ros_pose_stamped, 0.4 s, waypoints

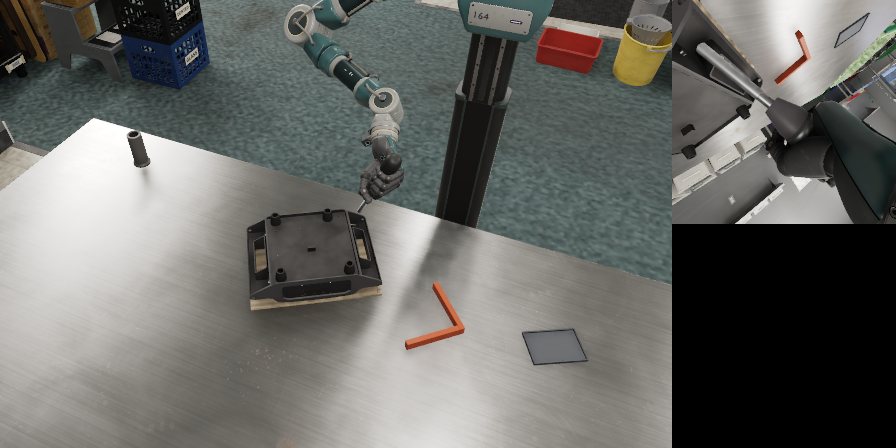R 488 -144 201, 95 -29 -13, 18 83 -53, 0, tips 36 63 102, 20 34 72, 6 33 72, -9 29 68, -21 28 66. Base. Camera 1330 145 1010, -65 -27 -71, -39 92 1
pose: {position: {x: 0.4883, y: -0.1436, z: 0.2006}, orientation: {x: -0.103, y: 0.743, z: -0.276, w: 0.601}}
gripper: {position: 0.0000}
thumb: {thumb_x: 0.0361, thumb_y: 0.0631, thumb_z: 0.1025}
index: {index_x: 0.0196, index_y: 0.0344, index_z: 0.0725}
middle: {middle_x: 0.0056, middle_y: 0.0329, middle_z: 0.0717}
ring: {ring_x: -0.0086, ring_y: 0.0289, ring_z: 0.0677}
little: {little_x: -0.0215, little_y: 0.0282, little_z: 0.0662}
base: {forward: 0.0000, left: 0.0000, turn_left: 0.000}

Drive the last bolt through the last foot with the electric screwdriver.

pose: {position: {x: 0.4924, y: -0.1148, z: 0.1856}, orientation: {x: -0.238, y: 0.757, z: -0.221, w: 0.567}}
thumb: {thumb_x: 0.0343, thumb_y: 0.0651, thumb_z: 0.1015}
index: {index_x: 0.0206, index_y: 0.0435, index_z: 0.0566}
middle: {middle_x: 0.0055, middle_y: 0.0439, middle_z: 0.0586}
ring: {ring_x: -0.0104, ring_y: 0.0411, ring_z: 0.0550}
little: {little_x: -0.0224, little_y: 0.0411, little_z: 0.0454}
base: {forward: 0.0001, left: -0.0003, turn_left: 0.000}
